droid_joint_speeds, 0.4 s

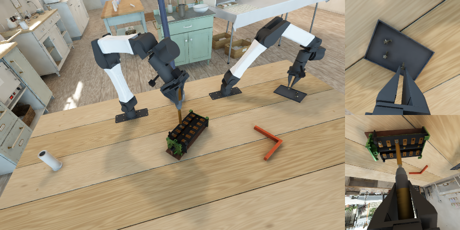R joints 46 -6 89 59 90 -1, 298 -51 237, 42 44 -79, -73 68 0, 30. L joints -81 34 83 68 85 54, 168 654 30, 7 -10 -99, -70 -71 2, 11. Camera 820 -148 682, -70 9 -70, 23 97 -11

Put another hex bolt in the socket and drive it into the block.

[0.00, 0.00, 0.00, 0.00, 0.00, 0.00, 0.67, -0.07, -0.17, 0.32, -0.21, -0.04, 0.64, 0.86]
